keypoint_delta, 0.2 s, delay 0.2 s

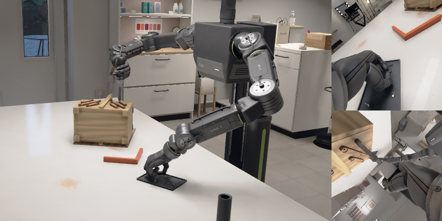R -199 338 1786, -41 19 -89, 90 24 -36, 0, tips 13 40 102, 17 46 104, 4 29 98, -11 39 103, -24 39 91. L -10 616 1409, 1 97 23, 100 0 -4, 3, tips 14 -28 90, 15 -51 92, 5 -37 62, -8 -33 55, -18 -33 50. Base. Camera 622, 1 26 97, 100 -4 0

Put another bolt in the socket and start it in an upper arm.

R500499500500501500501501500t503517493i500484492m500499500l501498500 L500504500495501500504501500t500500501i500500500m500500499r500500499l500500500 B500500500
